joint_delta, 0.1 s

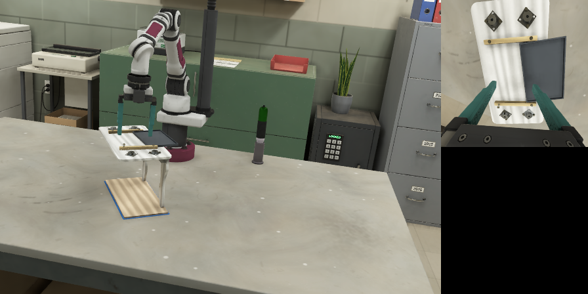R joints 0 28 83 -24 80 -47, 448 -4 225, 3 -3 -100, -43 90 -4, 80. Camera 1778 473 669, -94 -15 -32, -19 98 9

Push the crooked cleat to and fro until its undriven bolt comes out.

R541431605497458522501
